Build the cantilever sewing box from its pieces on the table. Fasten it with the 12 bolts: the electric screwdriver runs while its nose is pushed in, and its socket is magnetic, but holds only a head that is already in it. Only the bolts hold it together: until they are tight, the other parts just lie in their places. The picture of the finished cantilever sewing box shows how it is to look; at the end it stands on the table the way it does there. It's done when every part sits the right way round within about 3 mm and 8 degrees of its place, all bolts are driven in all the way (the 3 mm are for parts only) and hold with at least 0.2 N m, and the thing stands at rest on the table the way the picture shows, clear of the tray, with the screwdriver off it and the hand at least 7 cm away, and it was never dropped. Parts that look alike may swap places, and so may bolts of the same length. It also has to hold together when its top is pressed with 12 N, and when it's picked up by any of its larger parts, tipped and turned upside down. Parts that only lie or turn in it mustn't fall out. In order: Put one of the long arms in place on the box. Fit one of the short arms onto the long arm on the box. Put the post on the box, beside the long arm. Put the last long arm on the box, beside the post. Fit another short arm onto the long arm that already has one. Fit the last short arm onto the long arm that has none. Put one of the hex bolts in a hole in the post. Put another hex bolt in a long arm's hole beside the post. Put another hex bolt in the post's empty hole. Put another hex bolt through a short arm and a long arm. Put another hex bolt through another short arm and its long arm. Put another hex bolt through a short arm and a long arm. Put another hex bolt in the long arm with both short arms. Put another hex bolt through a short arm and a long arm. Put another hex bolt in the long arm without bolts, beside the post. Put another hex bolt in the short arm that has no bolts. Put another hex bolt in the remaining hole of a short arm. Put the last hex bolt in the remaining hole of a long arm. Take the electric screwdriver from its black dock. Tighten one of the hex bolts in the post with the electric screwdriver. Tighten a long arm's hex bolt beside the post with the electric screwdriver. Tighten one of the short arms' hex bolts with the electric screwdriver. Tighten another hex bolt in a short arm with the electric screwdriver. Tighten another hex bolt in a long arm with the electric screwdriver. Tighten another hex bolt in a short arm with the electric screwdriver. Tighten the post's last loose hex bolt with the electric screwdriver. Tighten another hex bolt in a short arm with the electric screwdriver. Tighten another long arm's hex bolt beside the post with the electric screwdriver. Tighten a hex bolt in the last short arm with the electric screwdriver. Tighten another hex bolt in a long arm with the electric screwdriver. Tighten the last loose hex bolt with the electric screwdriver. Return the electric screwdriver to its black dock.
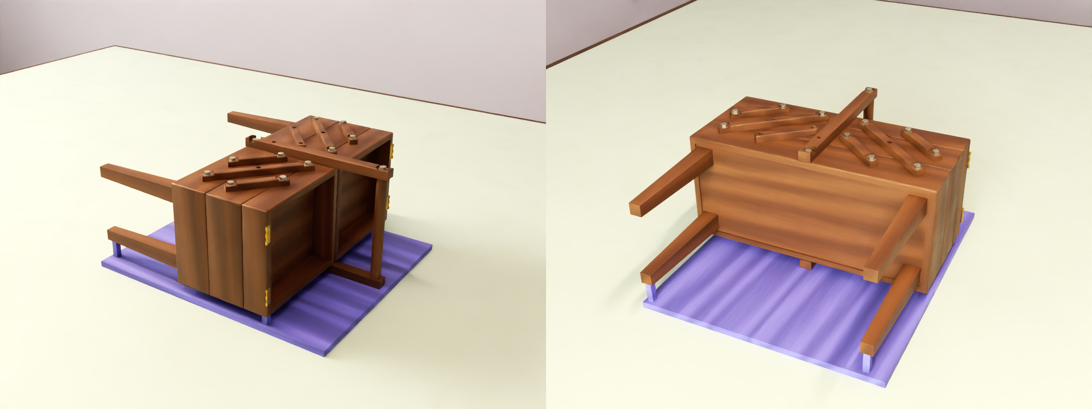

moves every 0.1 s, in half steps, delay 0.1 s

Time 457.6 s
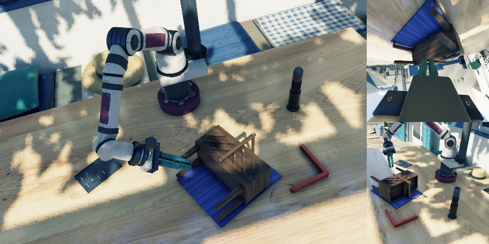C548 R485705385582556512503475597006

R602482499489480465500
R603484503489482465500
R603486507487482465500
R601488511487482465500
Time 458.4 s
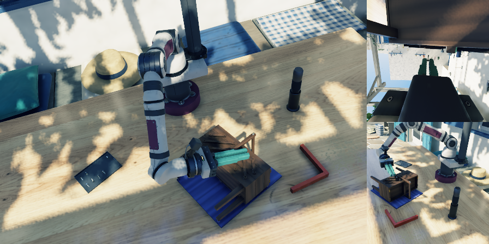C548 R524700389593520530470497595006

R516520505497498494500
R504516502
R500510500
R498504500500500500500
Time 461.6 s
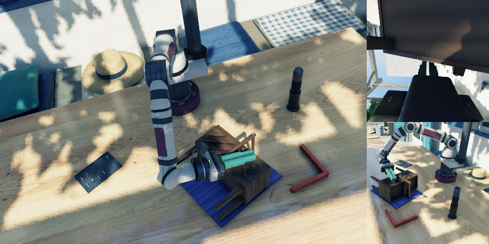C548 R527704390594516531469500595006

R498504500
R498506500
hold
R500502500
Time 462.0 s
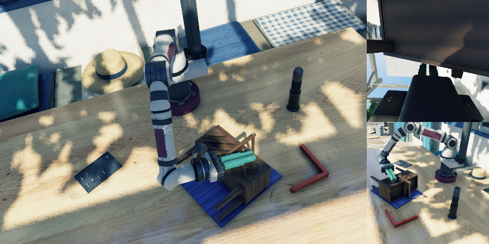C548 R527705390594516531469500595006

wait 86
R500502500
R500504500
R500506500
R500506500500500500514
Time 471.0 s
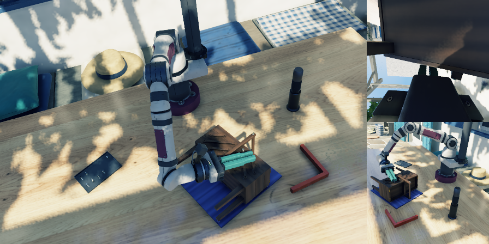C548 R527705390594516531469500595006

R500504500500500500506
hold
hold
hold
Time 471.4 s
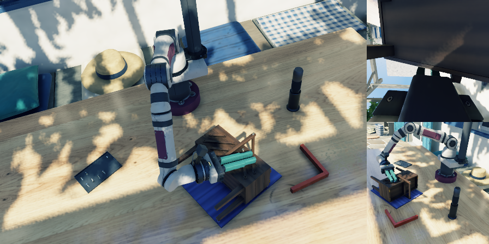C548 R527706390594516531469500595012

R496486500
R490468499502502504500
R459468492505508512500
R424480485508514521504
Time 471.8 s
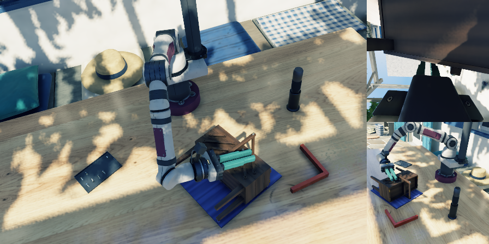C548 R526703390594517530469499595012

R404496482510518527500
R396506483513518531500
R394514485513518533497
R395516489513518533500
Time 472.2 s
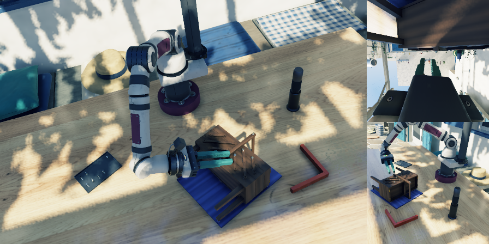C548 R507701386592532521483487598016

R395520495513518533500
R396522499513520533500
R394524505513520533500
R390522510513518533500
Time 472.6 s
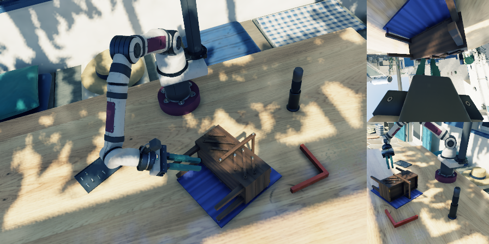C548 R485705385585551512501476597013

R391524514511518533500
R393524518511518533500
R396526523513518533500
R396528529513518535500
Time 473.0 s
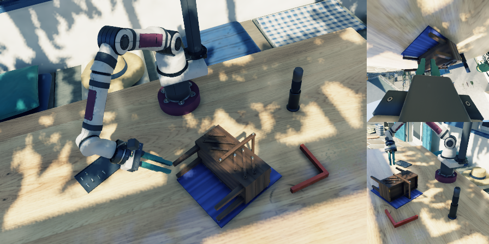C548 R462710388572569505521470593013

R399530537511520535500
R399528543511520535500
R402528549513518533500
R404530553513518535500
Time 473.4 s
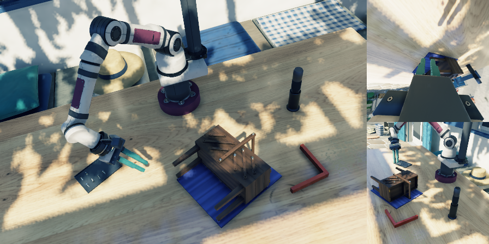C548 R440716395555584502542470586013

R406532555513520535500
R409532556513520535500
R413534562513520535500
R417536564511518535500
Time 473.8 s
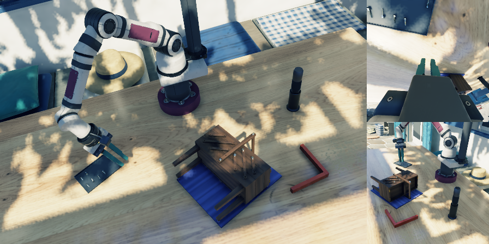C548 R418723408532595504562476574013

R425542561511518531500
R433546556511516529500
R455544538508510521500
R480540518
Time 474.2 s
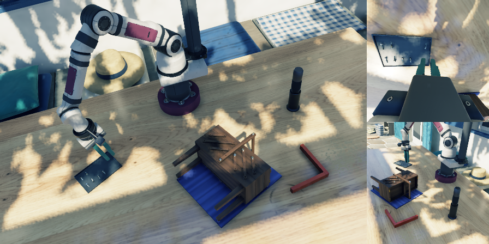C548 R404731420514599507574484565013

R492534505
R496522500500500502500
R498510498
R500504500
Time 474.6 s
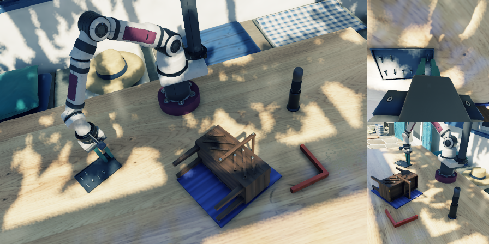C548 R401738422510599509576487563013

hold
hold
hold
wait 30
R500502500500500500487
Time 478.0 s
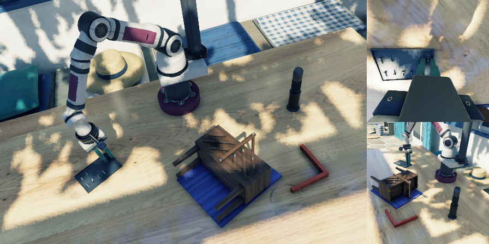C548 R401738422510599509576487563013

hold
hold
hold
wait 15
R502490496
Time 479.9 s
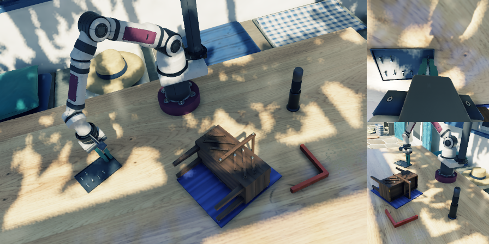C548 R401738422510599509576487563006

R505470493500500498500
R522458476495496490500
R544456452490490479500
R563460436487486471500
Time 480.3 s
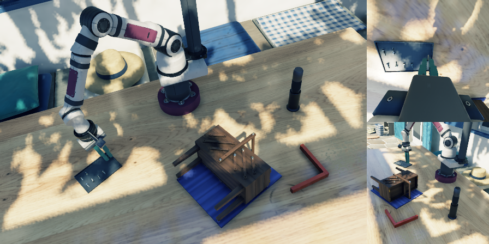C548 R406731416516599506573484566006

R572464431485484467500
R578470431483484467500
R582472432483484467500
R586472434483484465500
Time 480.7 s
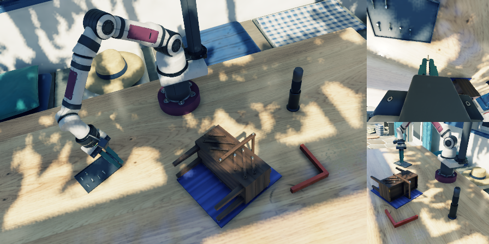C548 R420724404534594500562478575006

R591472438483484465500
R593472443483484467500
R594474447485486467500
R596474451485486467500
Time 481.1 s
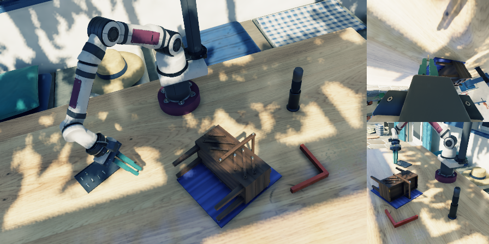C548 R439718391555584496547474584006

R601476457485486469500
R603478463483486469500
R605478466483486469500
R604474471485486469500
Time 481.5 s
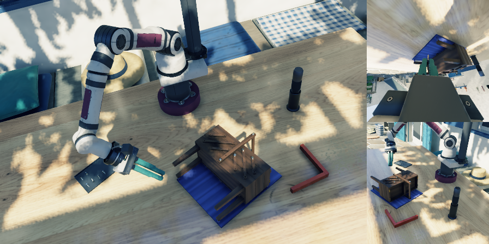C548 R460713382572569494532475591006

R604472473485486469500
R604474477485486469500
R605478483485486469500
R607480488487486469500
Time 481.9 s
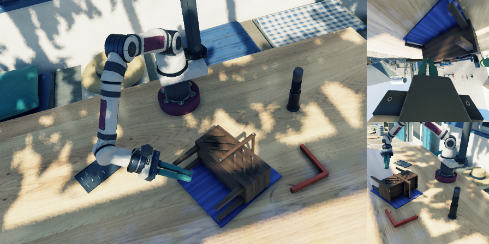C548 R483708377585552497516479596006

R608480492487486471500
R606480497485488471500
R607482503485488471500
R605484505487488471500
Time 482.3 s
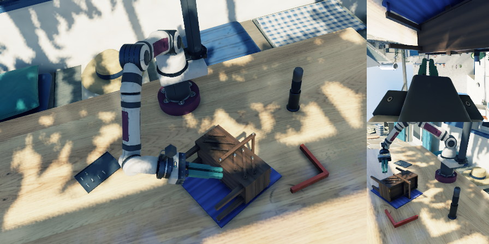C548 R506703376594534502503487599006

R601488507488488473500
R579496509490490479500
R549506508493494487500
R525512506497496492500
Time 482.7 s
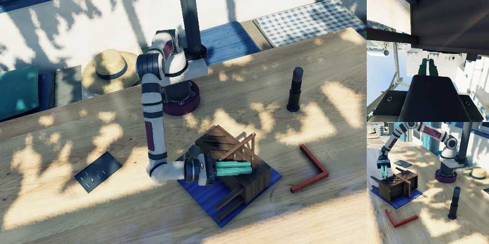C548 R524702377598518508493495600006

R510514503
R502510500
hold
hold
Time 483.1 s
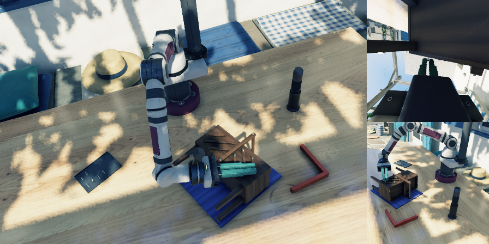C548 R526704378598516509492496600006

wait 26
R500500502
R500502502
R500504502
R498506502
R498506502
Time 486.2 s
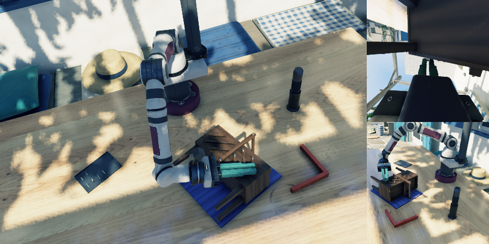C548 R526704378598516509492496600006

hold
hold
R500500500
hold
